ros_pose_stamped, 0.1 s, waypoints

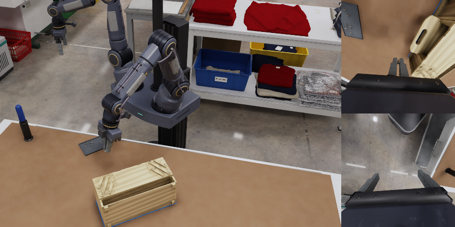R 235 -488 312, 0 0 -100, 71 71 0, 110. L 532 223 196, 20 -7 -98, 16 99 -3, 6. Base. Camera 1134 1082 1186, -60 -51 -62, -66 75 2
right_pose: {position: {x: 0.2345, y: -0.4881, z: 0.3117}, orientation: {x: -0.384, y: -0.923, z: -0.001, w: 0.001}}
right_gripper: {position: 0.1098}
left_pose: {position: {x: 0.5319, y: 0.2234, z: 0.1959}, orientation: {x: 0.080, y: 0.991, z: -0.025, w: 0.103}}
left_gripper: {position: 0.0061}
base: {forward: 0.0000, left: 0.0000, turn_left: 0.000}

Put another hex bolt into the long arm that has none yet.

right_pose: {position: {x: 0.2347, y: -0.4883, z: 0.3116}, orientation: {x: -0.380, y: -0.925, z: -0.002, w: 0.001}}
right_gripper: {position: 0.1100}
left_pose: {position: {x: 0.5572, y: 0.2644, z: 0.1997}, orientation: {x: 0.077, y: 0.978, z: -0.034, w: 0.190}}
left_gripper: {position: 0.0001}
base: {forward: 0.0000, left: 0.0001, turn_left: 0.000}
